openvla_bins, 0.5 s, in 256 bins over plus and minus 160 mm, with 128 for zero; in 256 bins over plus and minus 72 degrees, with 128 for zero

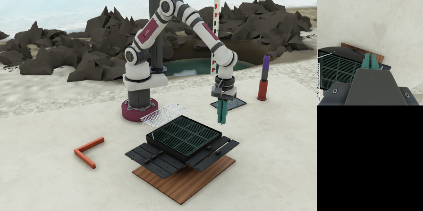R 235 54 1256, 2 88 48, 86 22 -46, 5. Camera 773, -3 -88 -47

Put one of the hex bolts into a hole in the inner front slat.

136 147 94 127 82 103 14
